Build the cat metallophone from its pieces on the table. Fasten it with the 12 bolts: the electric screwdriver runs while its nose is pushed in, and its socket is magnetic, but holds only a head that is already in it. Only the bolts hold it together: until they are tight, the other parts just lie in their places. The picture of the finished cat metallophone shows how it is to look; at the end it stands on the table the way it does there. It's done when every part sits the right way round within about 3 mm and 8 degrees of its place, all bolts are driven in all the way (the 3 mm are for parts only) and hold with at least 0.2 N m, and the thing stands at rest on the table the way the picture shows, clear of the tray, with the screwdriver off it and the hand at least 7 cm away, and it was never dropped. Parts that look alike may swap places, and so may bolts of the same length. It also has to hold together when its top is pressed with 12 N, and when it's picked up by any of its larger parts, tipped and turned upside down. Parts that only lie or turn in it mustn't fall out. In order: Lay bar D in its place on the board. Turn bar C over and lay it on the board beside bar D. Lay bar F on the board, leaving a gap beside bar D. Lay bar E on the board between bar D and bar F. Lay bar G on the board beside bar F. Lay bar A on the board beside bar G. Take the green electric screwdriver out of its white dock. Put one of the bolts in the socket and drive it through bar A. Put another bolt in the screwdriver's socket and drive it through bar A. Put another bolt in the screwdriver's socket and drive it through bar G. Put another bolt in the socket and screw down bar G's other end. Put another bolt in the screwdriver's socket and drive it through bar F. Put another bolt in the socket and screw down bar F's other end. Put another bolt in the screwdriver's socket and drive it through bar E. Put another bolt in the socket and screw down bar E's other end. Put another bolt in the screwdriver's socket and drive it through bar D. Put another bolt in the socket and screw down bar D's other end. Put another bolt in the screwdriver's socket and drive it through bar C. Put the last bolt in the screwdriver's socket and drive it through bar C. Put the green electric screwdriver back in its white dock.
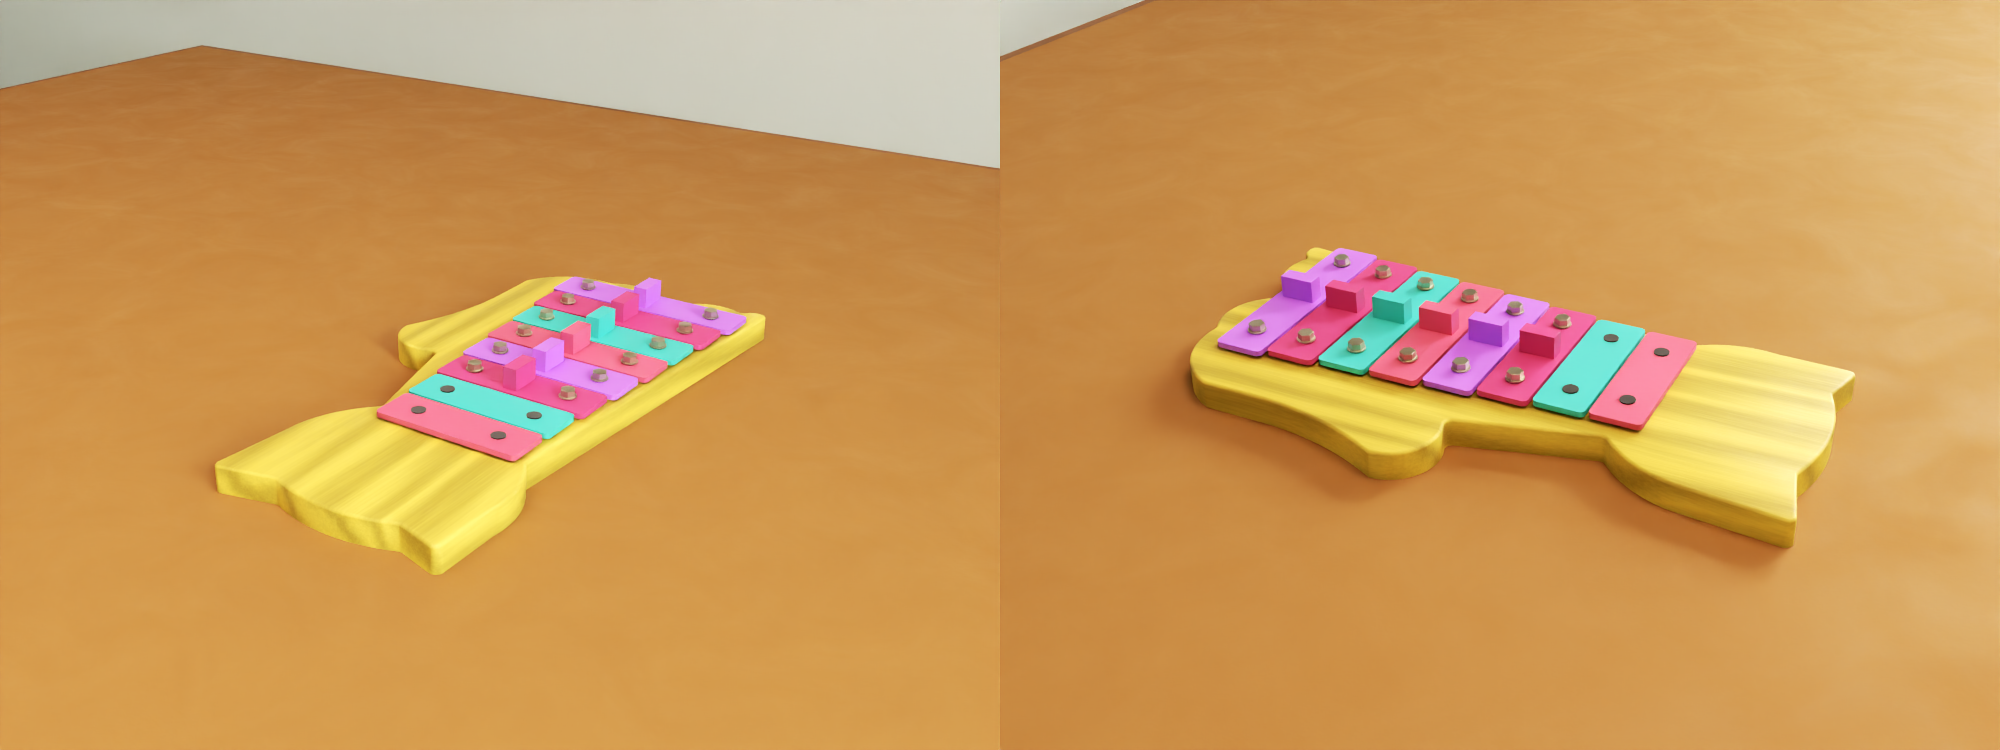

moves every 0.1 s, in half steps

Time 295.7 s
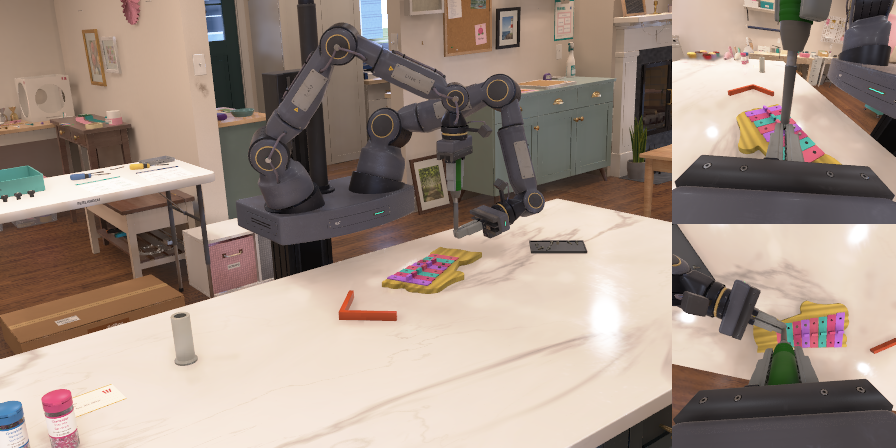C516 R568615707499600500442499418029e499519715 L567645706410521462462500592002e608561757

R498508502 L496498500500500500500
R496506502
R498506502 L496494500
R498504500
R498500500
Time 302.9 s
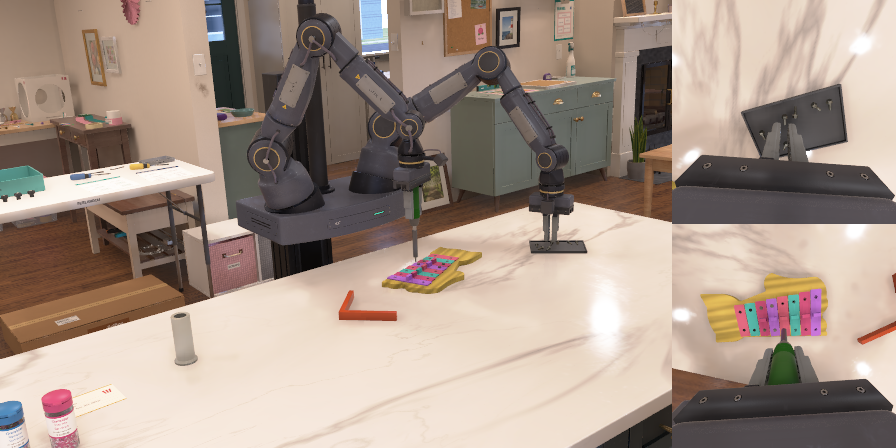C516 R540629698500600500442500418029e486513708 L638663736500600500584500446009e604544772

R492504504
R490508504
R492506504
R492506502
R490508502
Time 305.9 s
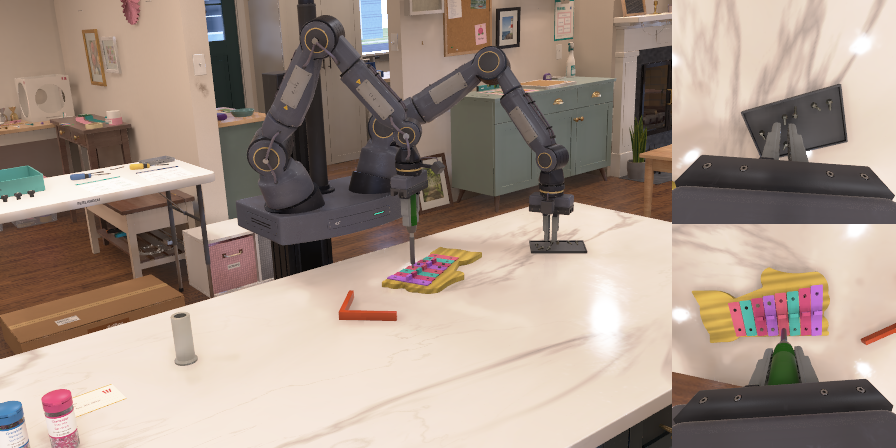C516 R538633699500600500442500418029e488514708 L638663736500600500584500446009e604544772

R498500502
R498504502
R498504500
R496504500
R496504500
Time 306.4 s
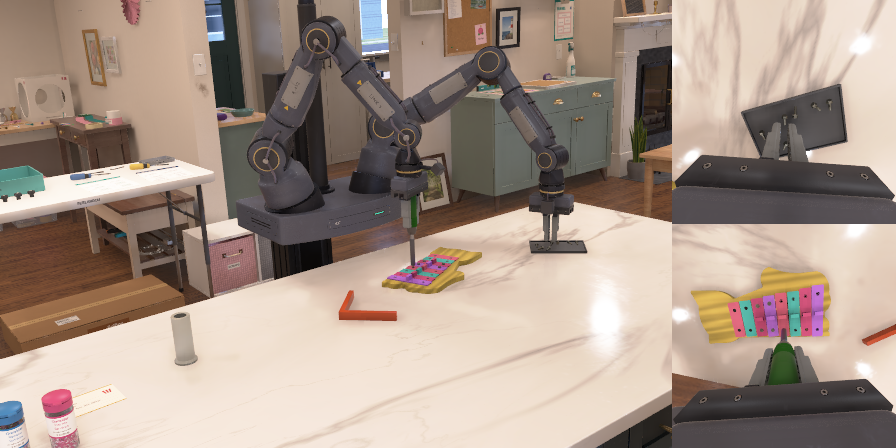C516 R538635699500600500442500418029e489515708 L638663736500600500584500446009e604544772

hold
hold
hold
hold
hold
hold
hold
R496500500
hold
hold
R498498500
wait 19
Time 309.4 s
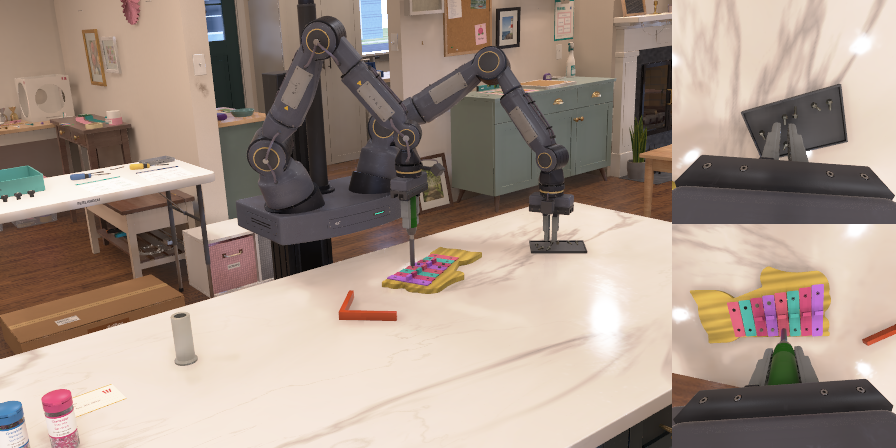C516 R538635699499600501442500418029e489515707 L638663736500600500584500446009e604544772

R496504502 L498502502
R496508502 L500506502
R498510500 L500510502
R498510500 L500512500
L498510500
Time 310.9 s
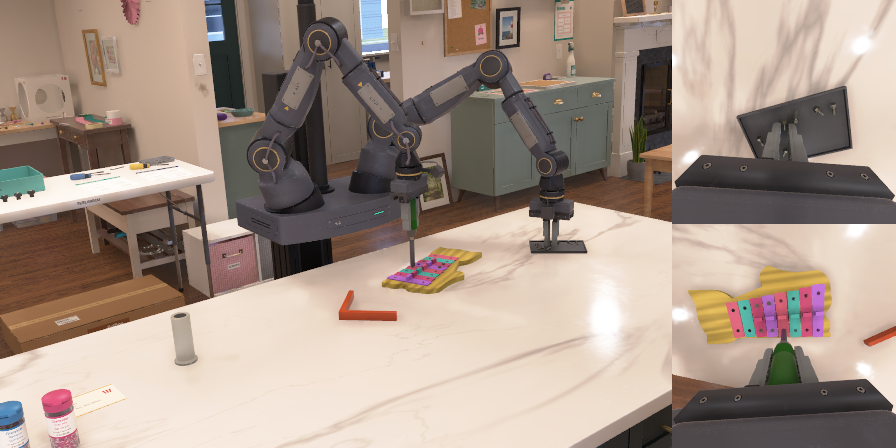C516 R538636699500600500442500418029e490516707 L638667736500600500584500446009e606546771

L498500500500500500491
hold
R496508500
hold
R496508500
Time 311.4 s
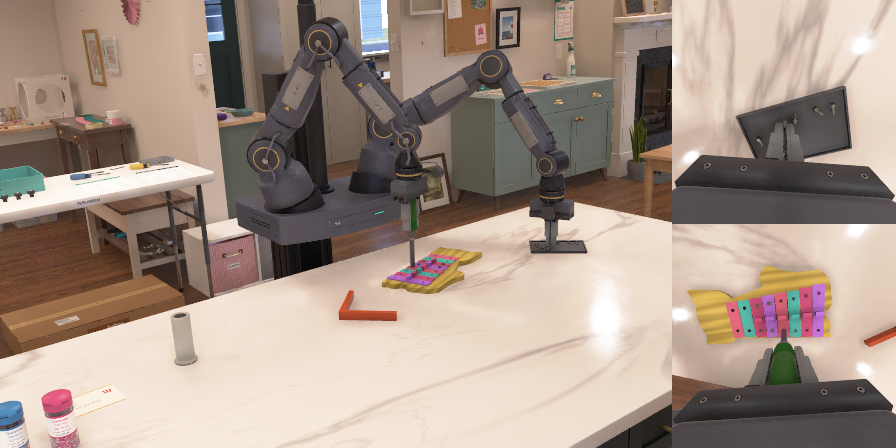C516 R538637699500600501442500418029e491516707 L638667736500600500584500446003e606546771

hold
R496508500
hold
R496508500
hold
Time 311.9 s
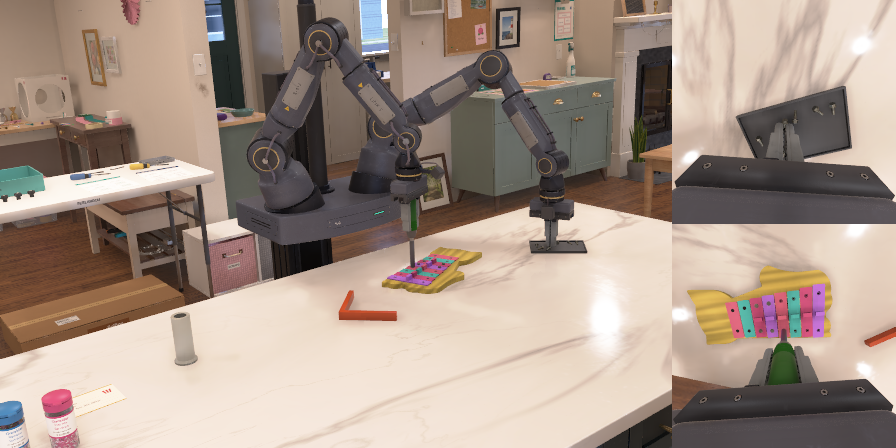C516 R538637699500600500442500418029e491516707 L638667736500600500584500446002e606546771

hold
hold
hold
hold
hold
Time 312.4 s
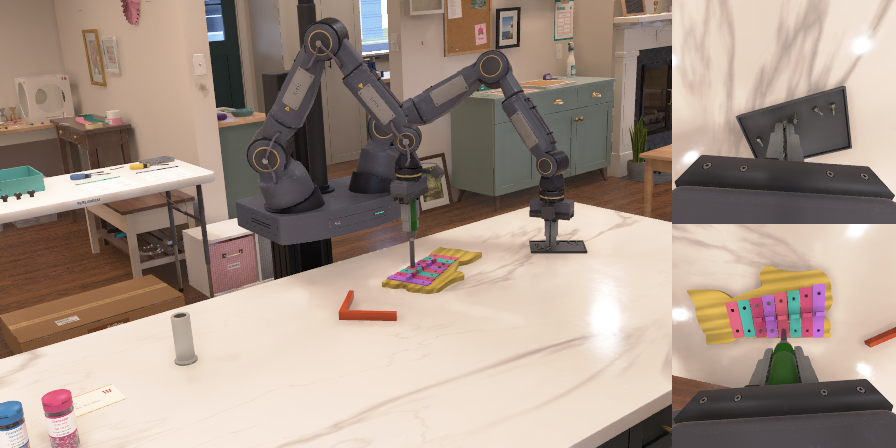C516 R538637699500600500443500418029e491516707 L638667736500600500584500446002e606546771

hold
hold
hold
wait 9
R496498500 L496494500
R496490500 L496486500
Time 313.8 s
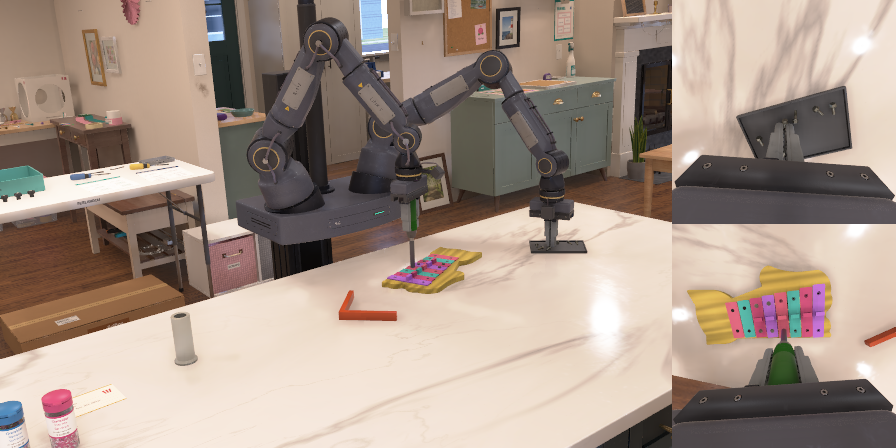C516 R538637699500600500442500418029e490516707 L638667736500600500584500446002e606546771

R496482500 L496474500500496500500
R498476500 L492468498500488500500
R498474500 L482464496502472498500
R500478502 L472468493506456498500
R506478502 L462478489510440498500
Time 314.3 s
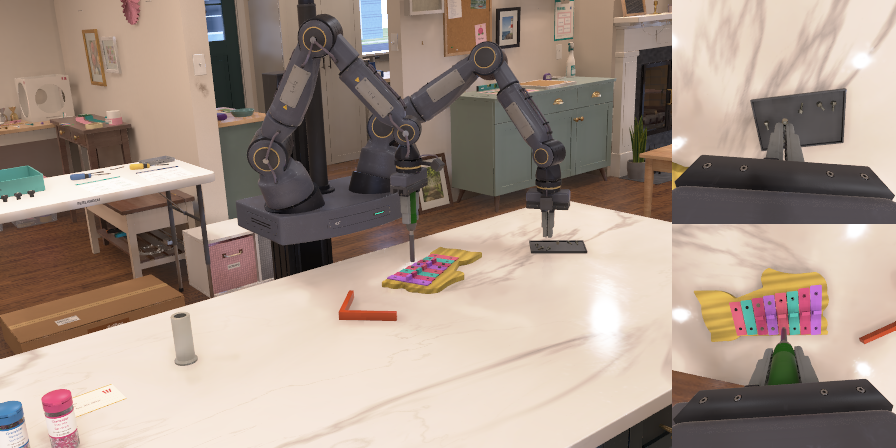C516 R538632699500600500442500418029e487513708 L636660735500600501592500460002e601539769

R512476504 L452488487512428498500
R516474504 L444490485516422500500
R522468507 L440492483520416502500
R528466509 L438494480524416507500
R532464511 L436494480526418513500
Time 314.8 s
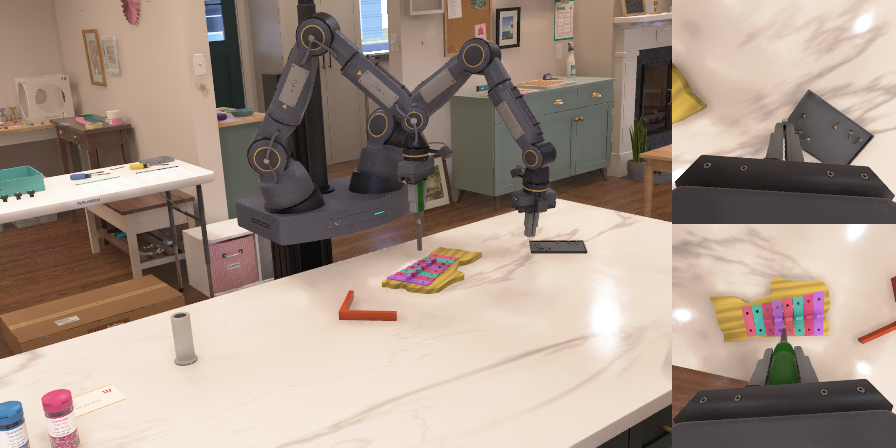C516 R543624700500600500442500418029e486512710 L620657730492598517593502538002e593536754

R536464511 L432492480528420519500
R540462513 L428490480527422523500
R544464513 L427488476525426529500
R546464515 L423486470523426537500
R542466515 L423486468517428544500
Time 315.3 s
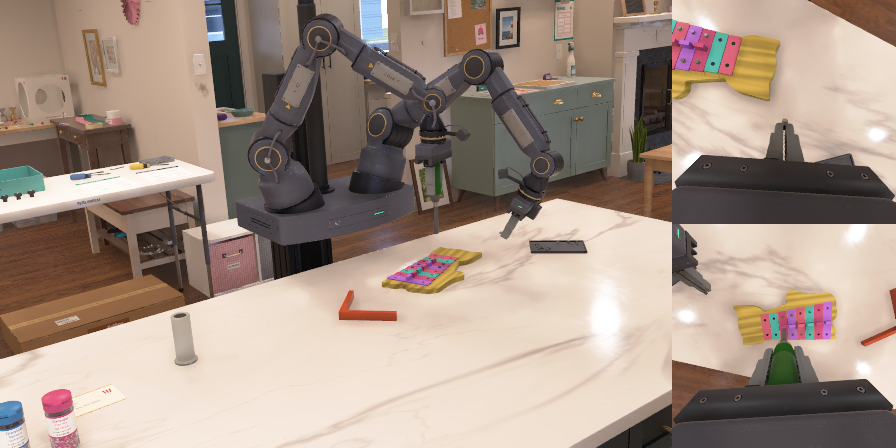C516 R555614703499600500442500418029e490514712 L601654723453586521543501591002e593543746

R536470513 L423486466513432550500
R532478511 L419484464509436556500
R528484507 L417480464503442560500
R522490507 L417478462494448566500
R516496506 L419478460488452570500
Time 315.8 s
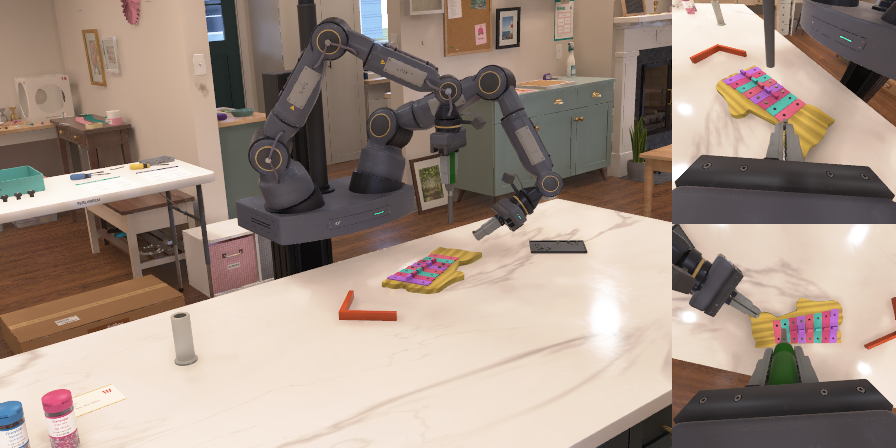C516 R564609706499600500442500418029e494516714 L579650713412546486485501599002e603556752

R510502504 L431478464486464564500
R504506500 L443478471485472556500
R500506498 L458482481487482540500
R498506500 L472488491491490526500
R498504500 L486494498494496512500
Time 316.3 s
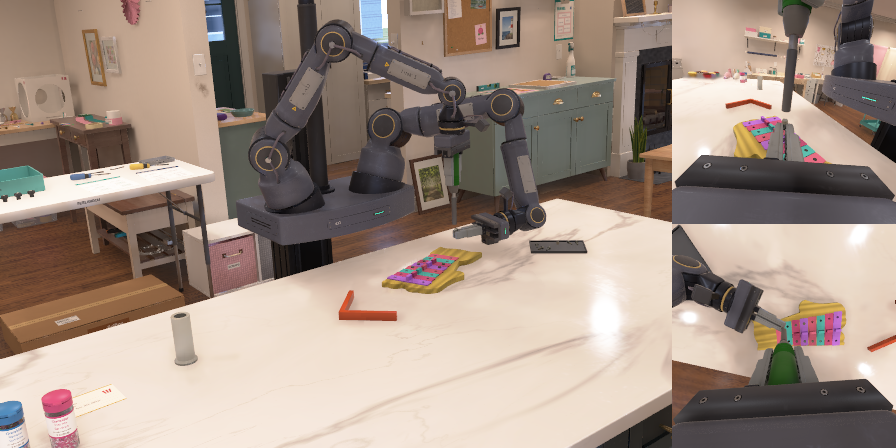C516 R566611706500600500442500418029e496517714 L566645706407502463463499593002e610572757

R498504500
L498498500
hold
hold
hold
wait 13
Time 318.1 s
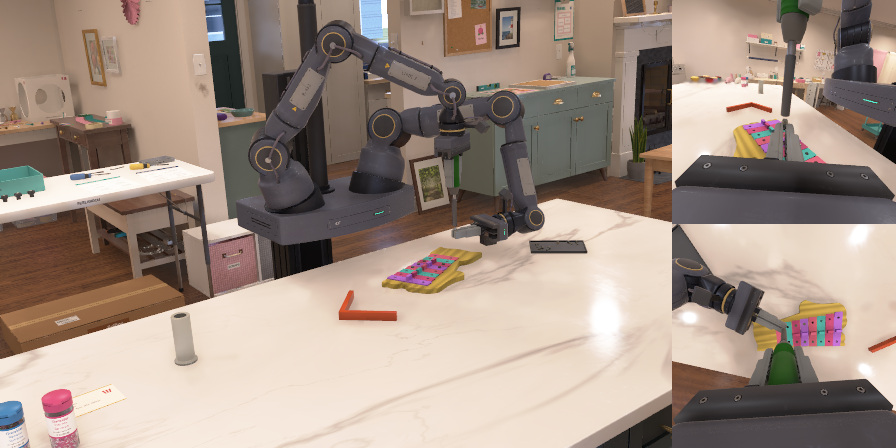C516 R567612706500600500442500418029e497518714 L566645706407500462462500593002e611573758

R496502500
R496506500
R496508502
R496506502
R498502502
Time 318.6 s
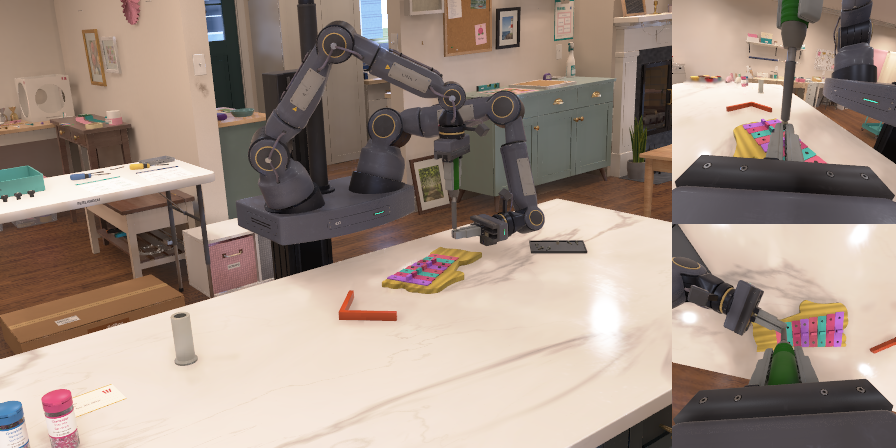C516 R566614706500600500442500418029e497518714 L566645706407500462462500593002e611573758

R500500502
R502500502
R500500502
R502500502
R502500502
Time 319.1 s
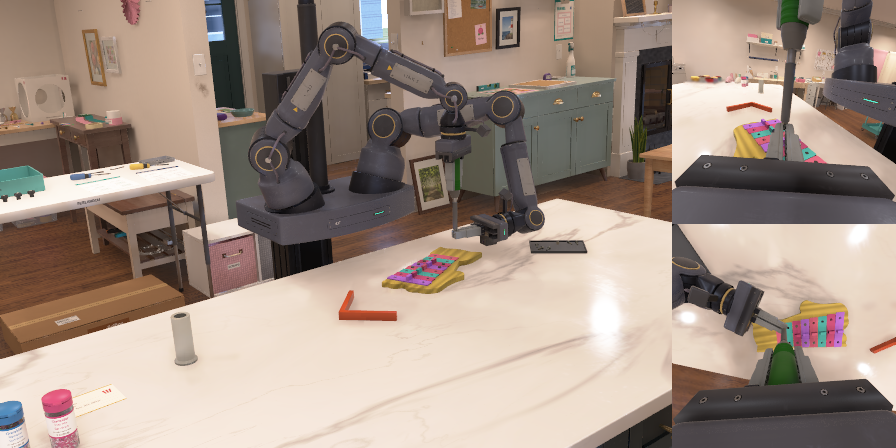C516 R567614707499600500442499418029e498519714 L566645706407500462462500593002e611573758

L498498500504500490500
L500498500508500480500
L498498502511500476500
R498500502 L500498502511500476500
R498502500 L500498502506500484500
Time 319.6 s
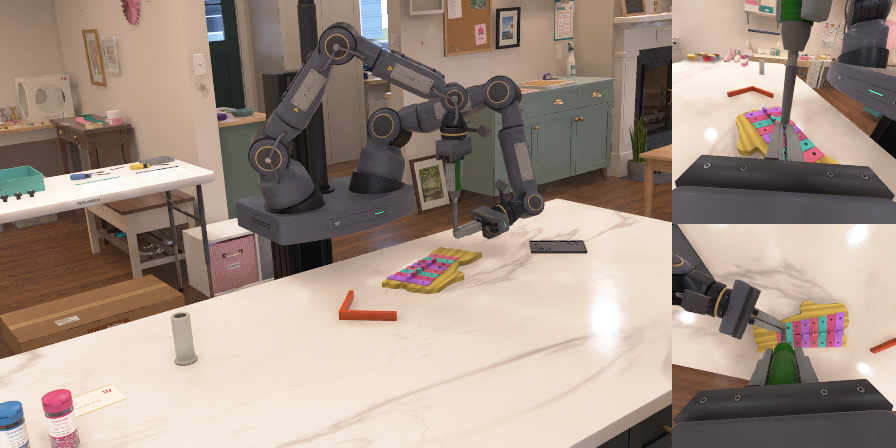C516 R567615707499600500442499418029e499519715 L567645706409520463462499592002e608562757

R496504500
R496506500
R498508500 L496496500
hold
hold
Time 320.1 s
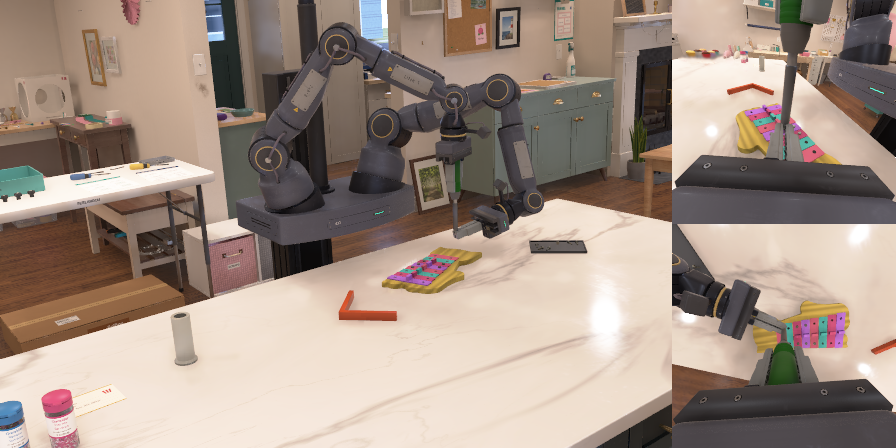C516 R567615707499600500442500418029e499519714 L567646706410521463462499592002e608561757

R496500502
R496498500
R498498500
R498500500
hold
hold
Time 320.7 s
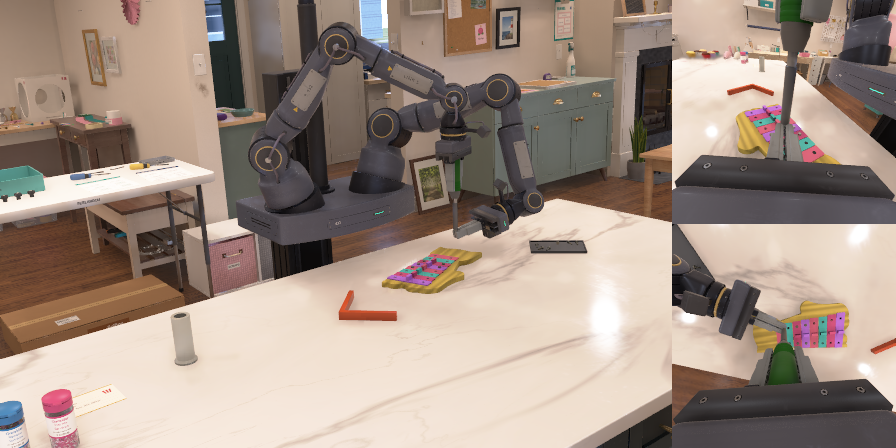C516 R567615707499600500442500418029e498519714 L567645706410521463462499592001e608561757

hold
hold
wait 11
L496498500500500500514
L496498500500500500509
L498496500
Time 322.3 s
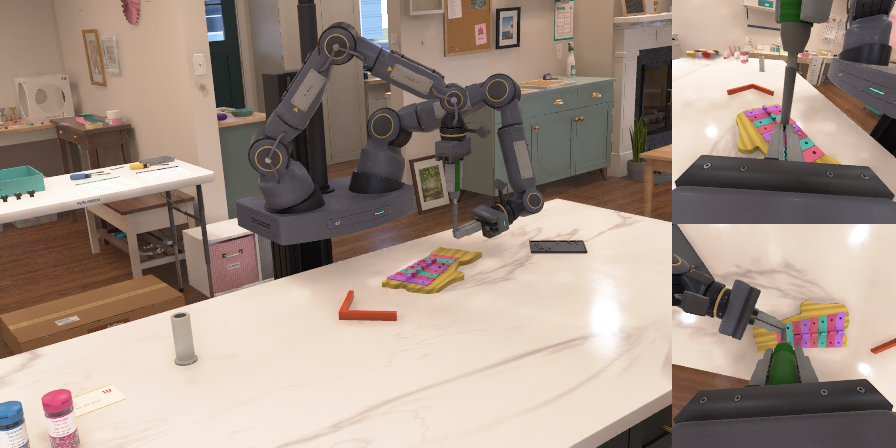C516 R567615707499600500442500418029e498519714 L567645706410521463462499592002e608561757

hold
hold
hold
hold
hold
R496496500 L500500502
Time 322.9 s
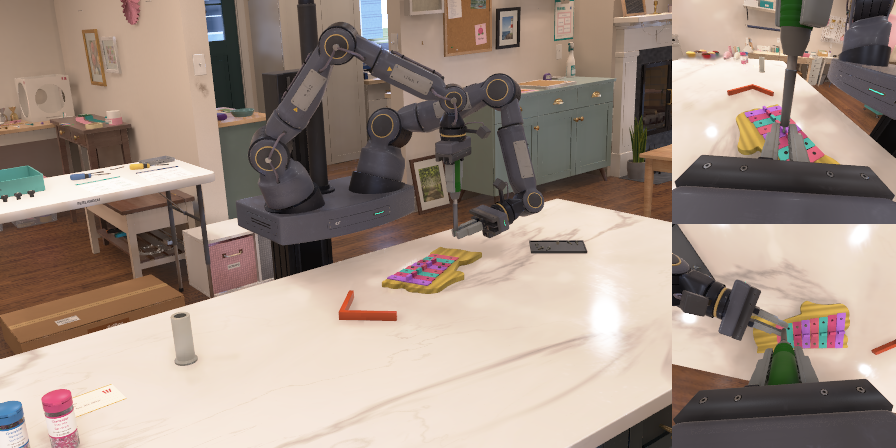C516 R567615707500600500442500418029e498519714 L567645706410521463462499592011e608561757

R494494500 L504500504
R490494498 L514500508500502496500
R486492494 L528502515504504488500
R478494485 L541504521507508476500
R471500475 L551504527511518460500
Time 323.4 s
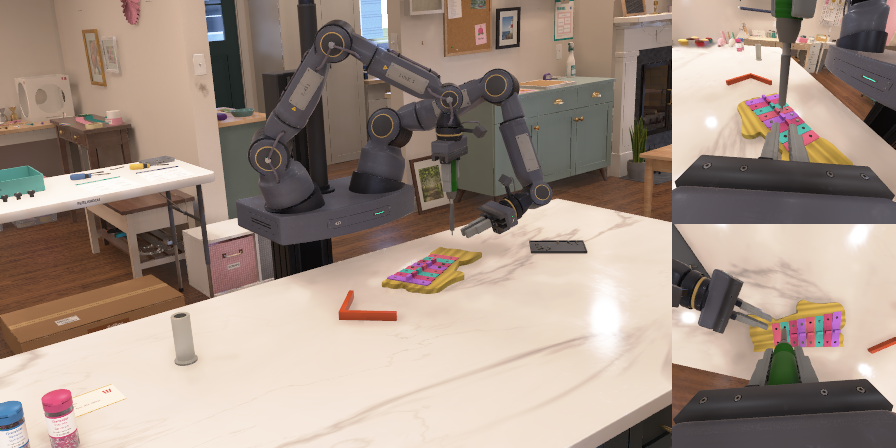C516 R564615704500600500442500418029e496517713 L575646710411534468466501594011e607557758

R465510463 L559506535513528448500
R459522449 L567508540512538436500
R459534447 L569510542510548432500
R465540453 L571508542504556434500
R471540461 L573510540496566438500
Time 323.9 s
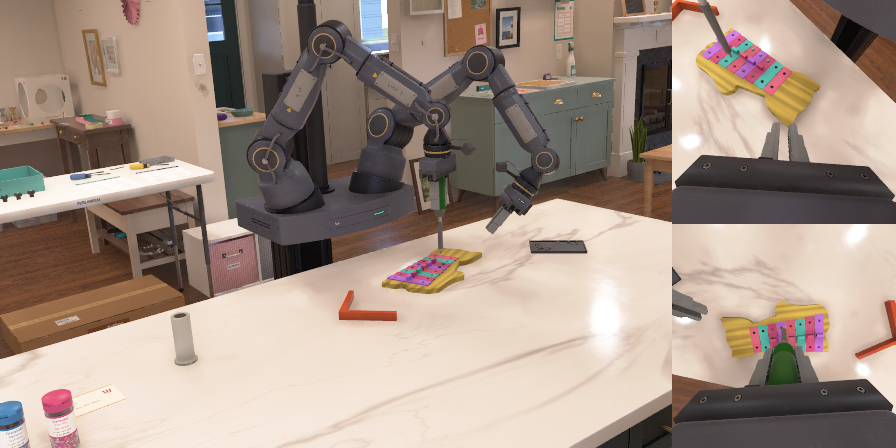C516 R554624691500600500442500418029e493517706 L594649721441581504510502599011e595540752

R481534476 L571512534489572446500
R490524486 L567514528485574454500
R494516494 L565514528481576460500
R496508500 L561516528477580467500
L559518523477586475500
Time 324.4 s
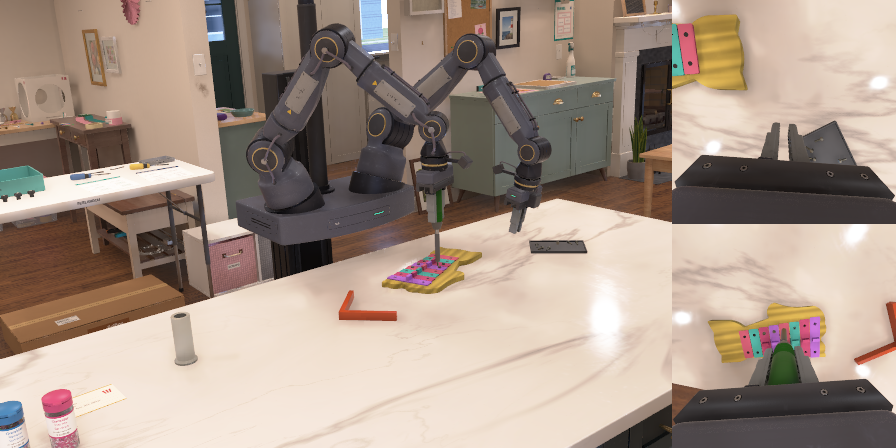C516 R553629688500600500442500418029e494520703 L613653729485598514575502566011e589532753

L556518519478584481500
L552518517478586487500
L546518517482582492500
L538520517486572496500
L530520513490560498500
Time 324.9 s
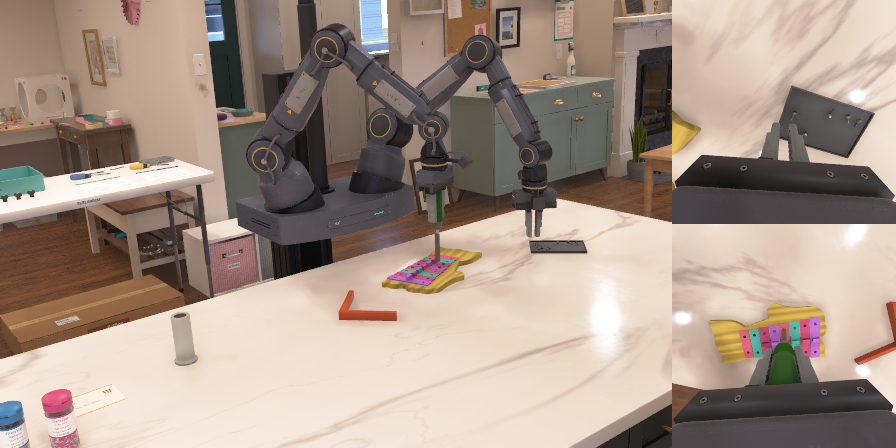C516 R553629688500600500442500418029e494520703 L626659733499600502600501497011e596535764

L520520508494540498500
L510518504496524500500
L502514502498510500500
L500508502
L498502500
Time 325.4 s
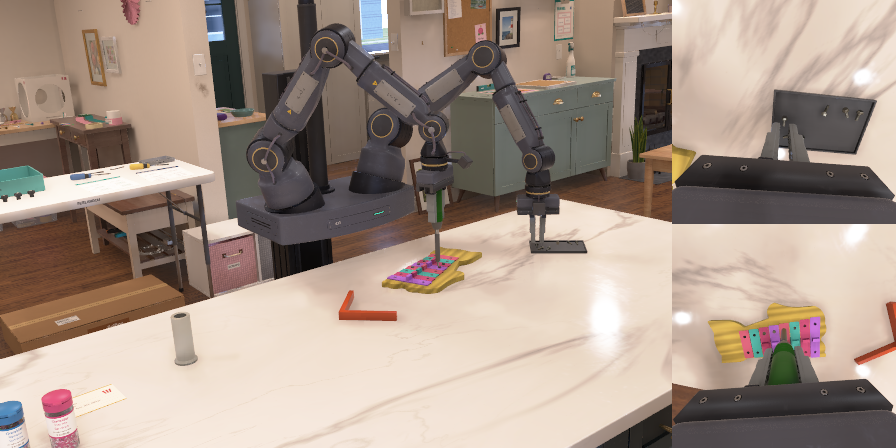C516 R553629688500600500442500418029e494520703 L628663734500600499598500481011e600539767

hold
hold
hold
hold
hold
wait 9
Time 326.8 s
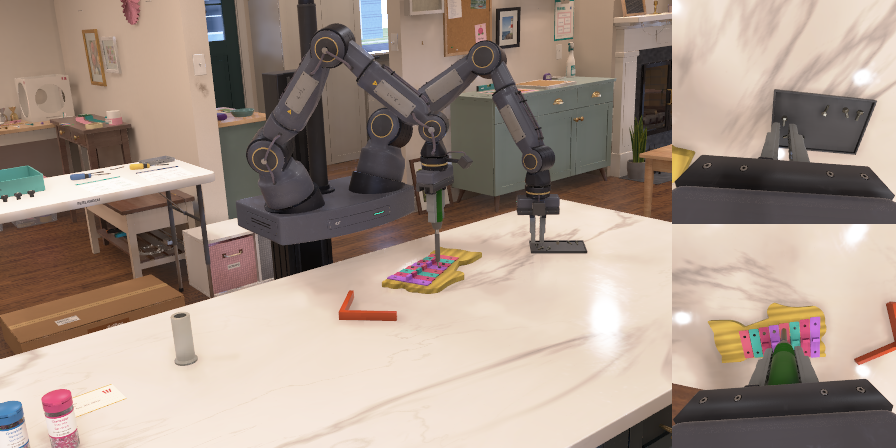C516 R553629688500600500442500418029e494520703 L628663734500600499598500482011e600539767

hold
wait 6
R496498502
R496502502
R494504502
R494506502
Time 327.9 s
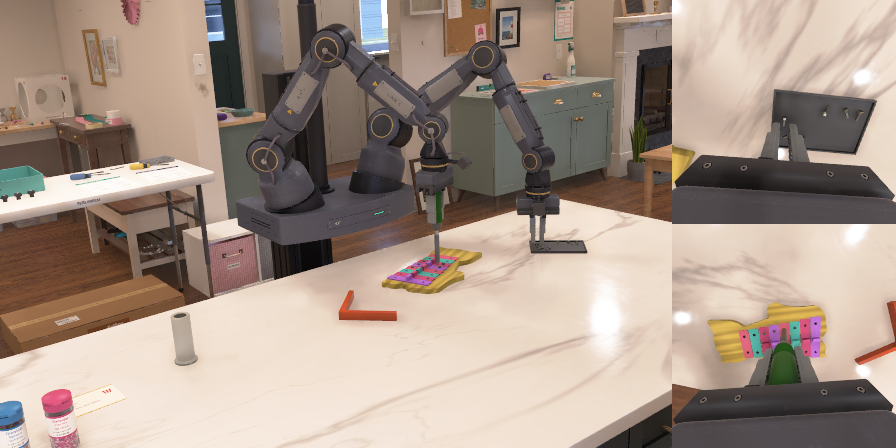C516 R552630689500600500442500418029e495520703 L628663734500600499598500482011e600539767

R494506502
R494506504
R494506504
R494506502
R496506502
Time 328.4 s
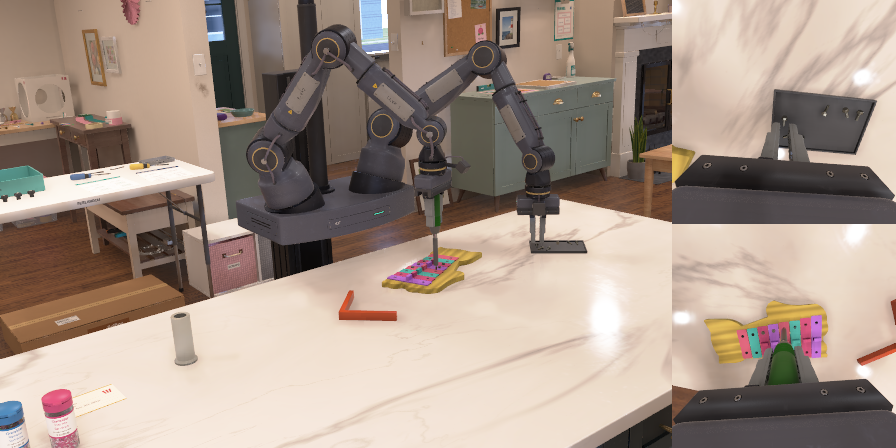C516 R551632689500600500442500418029e495520703 L628663734500600499598500482011e600539767

R498506502
R498506502
R498506500
R498504500
R496504500
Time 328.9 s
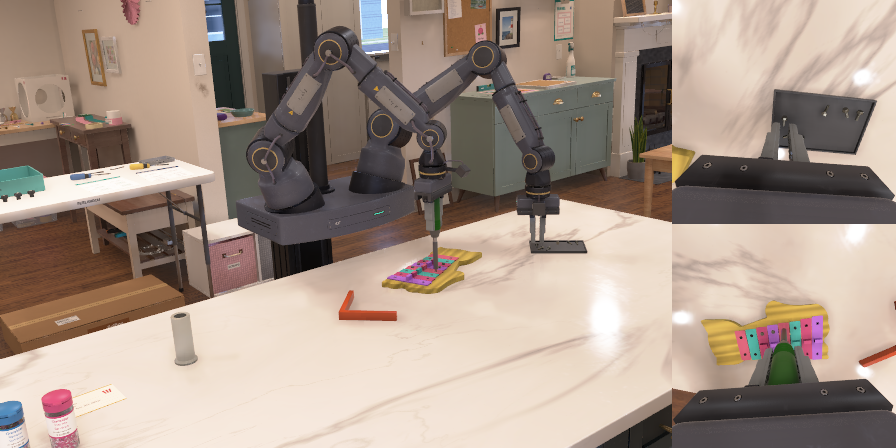C516 R551635689499600500442500418029e497521703 L628663734500600499598500482011e600539767

R496504500
R498498500
hold
hold
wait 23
R498500500 L498500502
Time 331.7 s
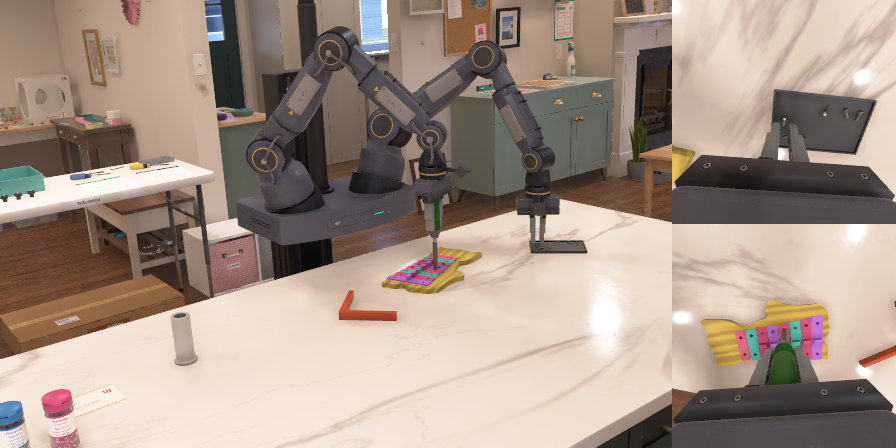C516 R551635689499600500442500418029e497521703 L628663734500600499598500482011e600539767

R498504500 L498500506
R498508500 L500504508
R498510500 L500508508
L498510506
R498508500 L498508502
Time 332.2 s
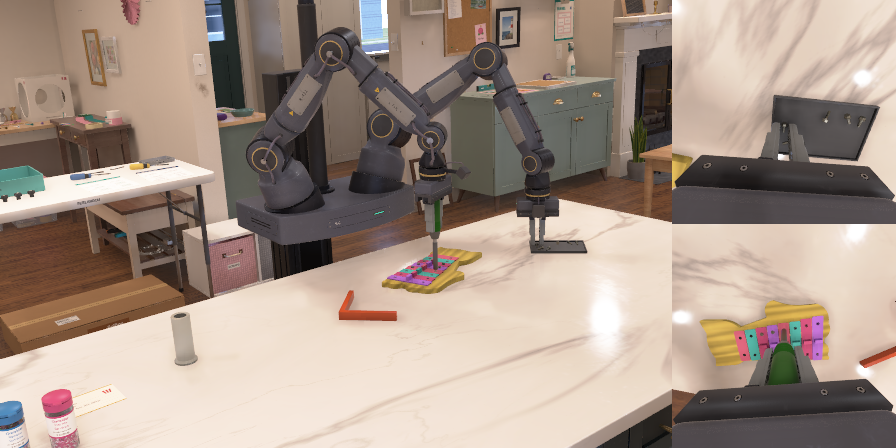C516 R551636689499600501442500418029e497522703 L628665735500600499598500482011e601540767

L498506500
hold
L498500500
hold
hold
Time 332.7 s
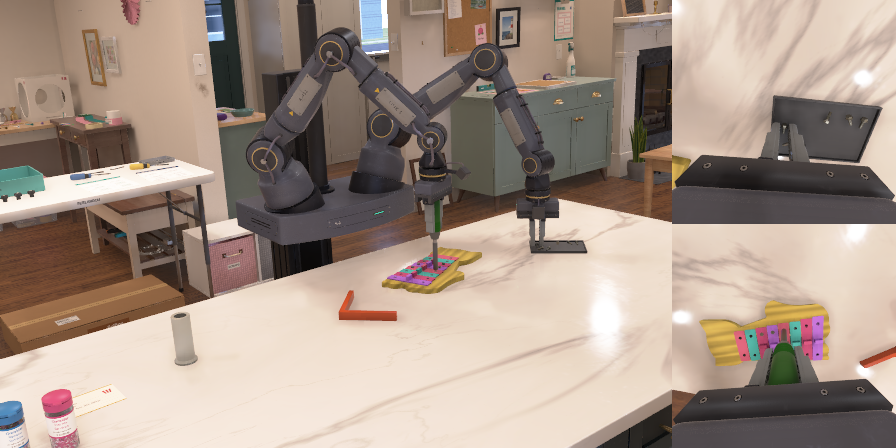C516 R551636689499600501442500418029e497522702 L628666735500600499598500482011e601541767

hold
hold
hold
hold
hold
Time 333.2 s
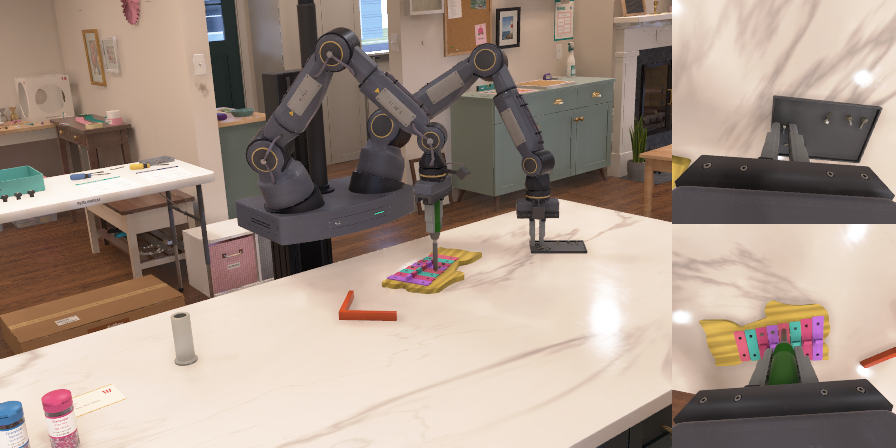C516 R551636689499600501442500418029e497522703 L628666735500600499598500482012e601541767

R498506502 L498500500500500500497
R498508500
R498508500 L498500500500500500505
R498508502
R498508502
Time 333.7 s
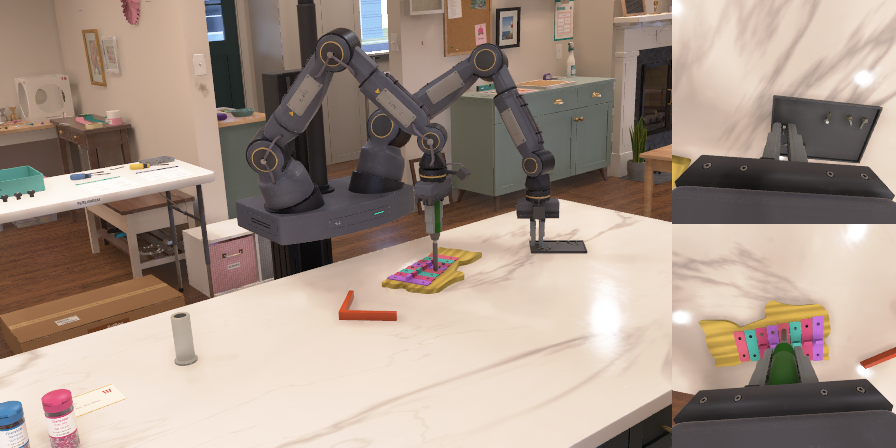C516 R551636689499600500442500418029e498522703 L628666735499600500598501482009e601541767

R498508500 L498496502
R498508500 L500496502
L502496504
L502498504
L502500502
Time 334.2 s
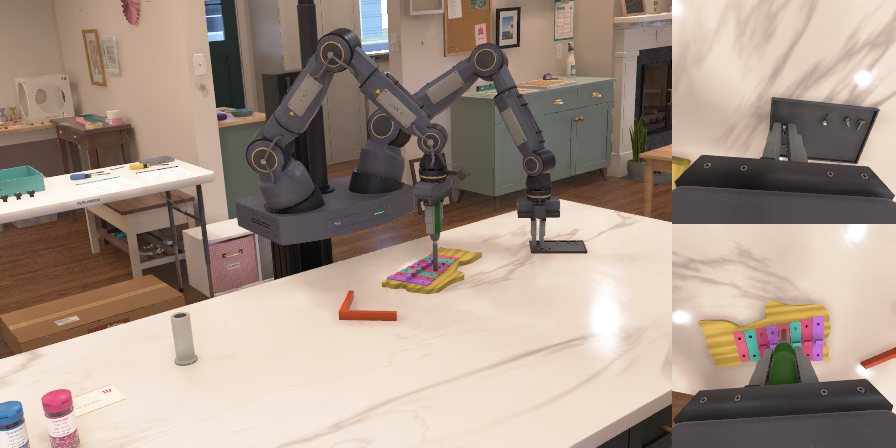C516 R551637689499600500442500418029e498522702 L629666736499600499598501482009e602541768

hold
hold
L498498502500500498514
hold
L498498498
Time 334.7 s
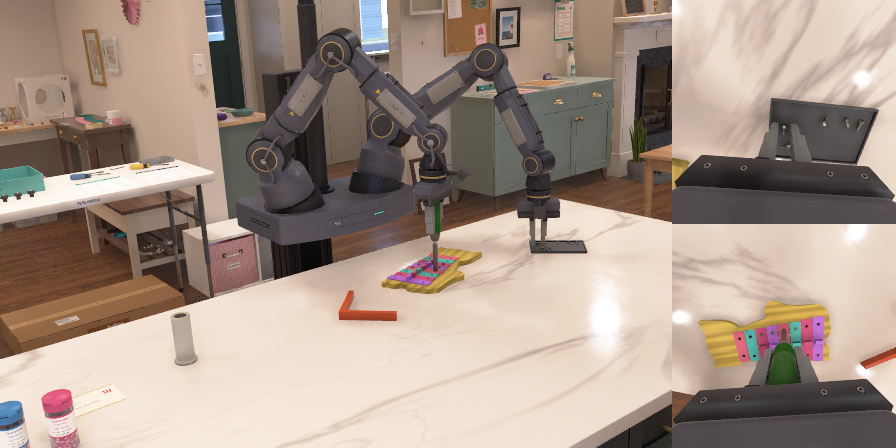C516 R551637689499600500443500418029e498523702 L630666736500600500598500482022e602541768

L496498492500500500495
R498506500 L496498490
L496500490
L498504492
L498506494
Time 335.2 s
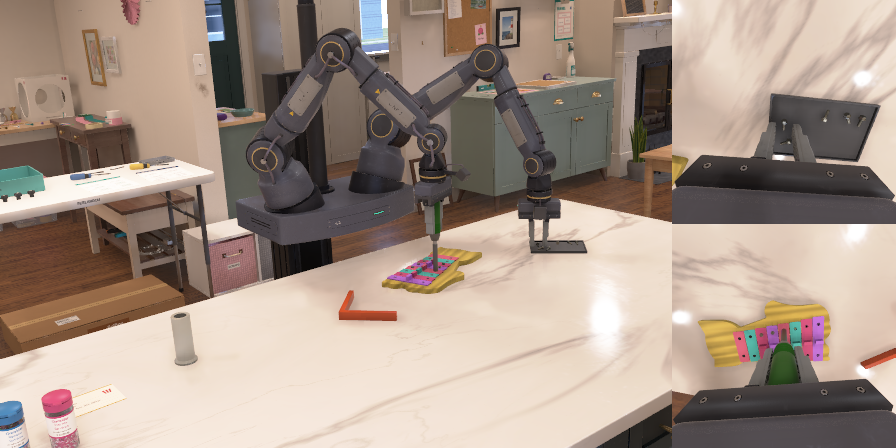C516 R551637689499600500442500418029e498522702 L629666735499600500598501482023e601541766

R498504500
R498498500 L498506496
R498496500 L506506494496500496486
hold
hold
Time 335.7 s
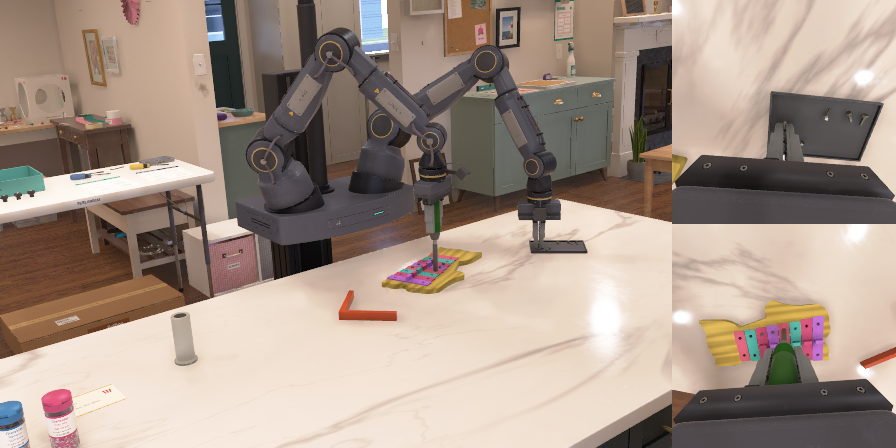C516 R551636689499600501442500418029e497522702 L629667734499600500598501481002e602542766

hold
hold
hold
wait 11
R498500500 L498496502
R498498500 L496490502
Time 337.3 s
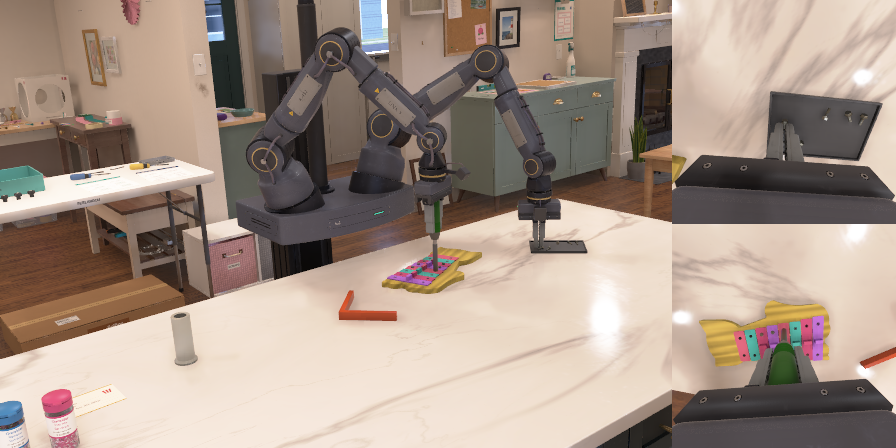C516 R551636689499600500442500418029e497522703 L629667734500600499598500482002e602542766

R498488500 L496478502500496500500
R498478500 L494468498502490500500
R500472502 L484464496504478500500
R498476502 L474468489506462500500
R502476506 L462476485510444502500
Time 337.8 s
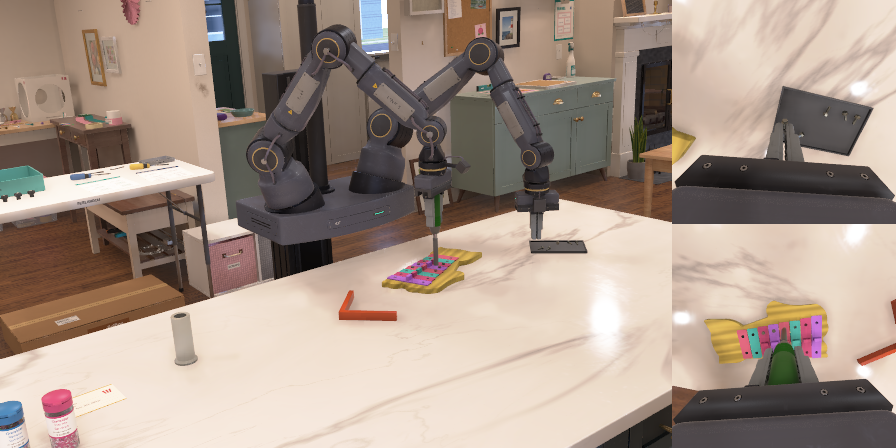C516 R551632689500600500442500418029e495520703 L626660733500600502600500499002e597536765

R506472512 L452486485514430504500
R510468516 L444490485520422506500
R514466518 L438492484522420511500
R515462522 L434494480526420517500
R519460526 L435492478525422525500
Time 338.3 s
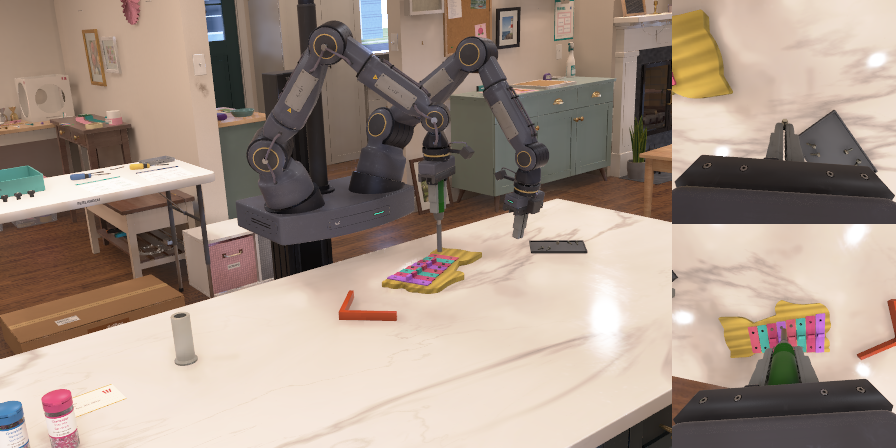C516 R555623694500600500442500418029e493518707 L612657728484597516576501565002e590535751

R523458529 L431490476525424531500
R523458531 L429488472521428537500
R523456531 L425486470519430544500
R525456531 L423484468515432552500
R521468527 L423482464507438558500
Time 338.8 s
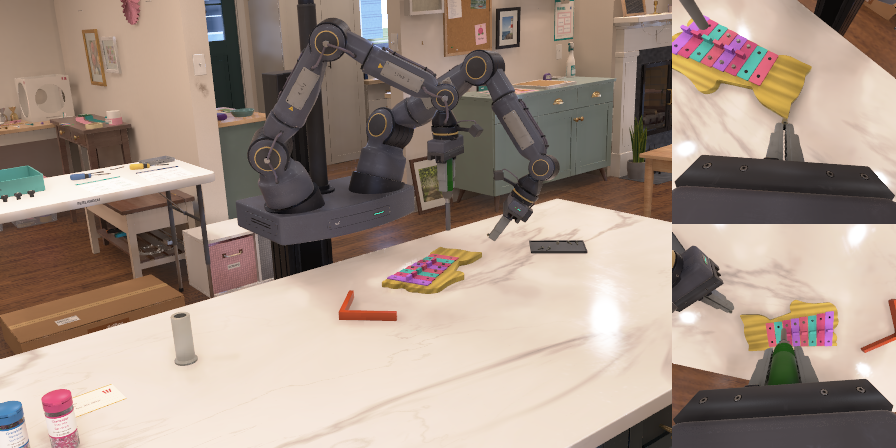C516 R562612702500600500442500418029e493516712 L592654720439579509516501599002e595544748

R517482520 L423478462500444564500
R514488516 L423476460494450570500
R512492514 L425474462488456572500
R506498510 L433474466484464568500
R502504506 L445478471483472560500
